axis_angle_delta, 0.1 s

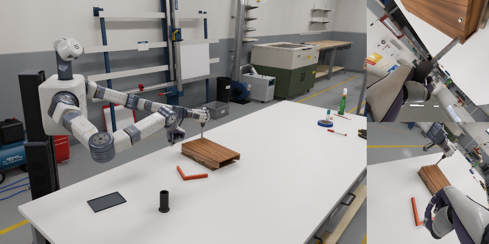R 581 -230 183, 0 0 -100, 50 86 0, 0, tips 18 41 106, 19 53 108, 7 43 70, -10 41 62, -22 40 56. L 847 206 191, 67 73 -11, -71 68 20, 0, tips 35 -64 103, 20 -40 66, 6 -38 66, -9 -32 64, -22 -30 63. Base. Camera 421 -1665 815, 14 93 -33, 99 -13 3

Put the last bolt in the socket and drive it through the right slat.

right position: 0.0 0.0 0.0; thumb: 0.0 0.1 0.0; index: 0.0 0.0 0.0; middle: -0.1 0.0 0.0; ring: 0.0 0.0 0.0; little: 0.1 0.0 -0.1
left position: -0.1 -0.2 -0.1; rotation: 0.34 0.94 0.01 0.1; thumb: 0.0 -0.1 0.0; index: 0.0 -0.6 -0.8; middle: -0.1 -0.8 -0.6; ring: -0.2 -1.0 -0.8; little: -0.1 -1.1 -1.5
base: 0.0 0.0 0.0
